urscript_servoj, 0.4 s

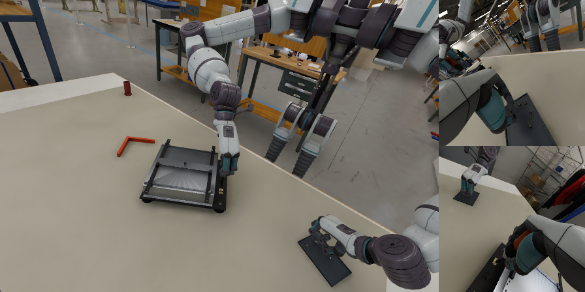R joints 65 50 -82 111 51 -48 23, 594 -89 150, 0 -1 -100, 71 71 0, 21, tips 20 34 153, 34 78 154, 9 73 154. L joints 72 53 -101 80 131 -64 -112, 537 283 33, -6 -14 -99, 44 88 -15, 0, tips 24 -49 133, 28 -65 136, 9 -55 81. Torso joints 569. Base. Camera 1074 167 652, -68 -42 -60, -61 78 15
servoj([1.1344, 0.8680, -1.4320, 1.9459, 0.8856, -0.8299, 0.4026]) # right
rq_move(210) # right
set_thumb([0.020, 0.034, 0.153]) # right
set_index([0.034, 0.078, 0.154]) # right
set_middle([0.009, 0.073, 0.154]) # right
servoj([1.2480, 0.9204, -1.7584, 1.3912, 2.2896, -1.1158, -1.9603]) # left
rq_move(255) # left
set_thumb([0.024, -0.049, 0.133]) # left
set_index([0.028, -0.065, 0.136]) # left
set_middle([0.009, -0.055, 0.081]) # left
set_torso([0.569])
set_base([0.000, 0.000, 0.0000])

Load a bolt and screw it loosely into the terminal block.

servoj([1.1354, 0.8687, -1.4315, 1.9465, 0.8892, -0.8302, 0.4014]) # right
rq_move(242) # right
set_thumb([0.026, 0.058, 0.146]) # right
set_index([0.031, 0.061, 0.148]) # right
set_middle([0.009, 0.069, 0.152]) # right
servoj([1.2800, 1.0334, -1.7907, 1.6004, 2.1749, -0.8257, -1.8132]) # left
set_thumb([0.025, -0.053, 0.131]) # left
set_index([0.028, -0.063, 0.135]) # left
set_base([0.000, 0.000, -0.0001])
